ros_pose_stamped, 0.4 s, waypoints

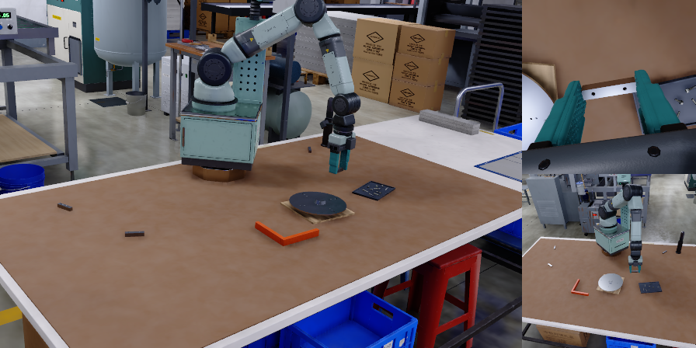R 76 417 86, 0 0 -100, -81 58 0, 52. Camera 1977 261 739, -94 -5 -35, -8 99 7
pose: {position: {x: 0.0759, y: 0.4169, z: 0.0855}, orientation: {x: -0.457, y: 0.890, z: -0.002, w: 0.000}}
gripper: {position: 0.0516}

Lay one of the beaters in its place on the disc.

pose: {position: {x: 0.1682, y: 0.4087, z: 0.0807}, orientation: {x: -0.372, y: 0.928, z: -0.002, w: -0.001}}
gripper: {position: 0.0416}
